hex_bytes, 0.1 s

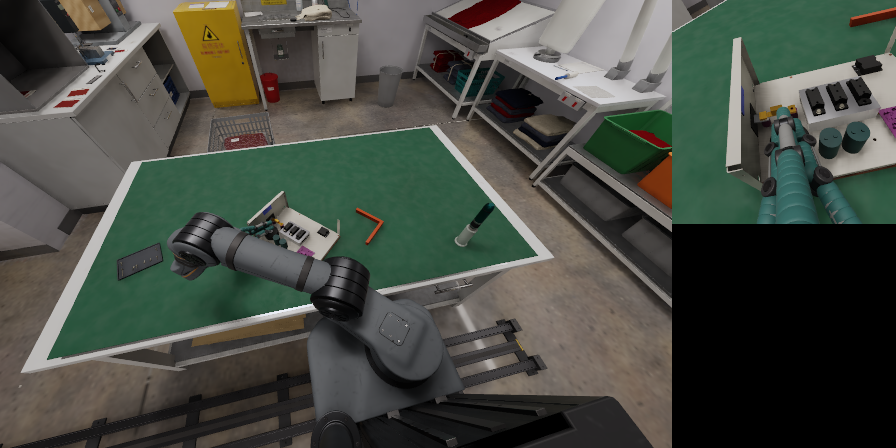R -259 692 509, 49 43 76, 84 -45 -29, 8. Base. Camera 770, 0 80 60, 100 0 0

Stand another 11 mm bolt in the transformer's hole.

7EF7F67F77DB84D808F4C800800800
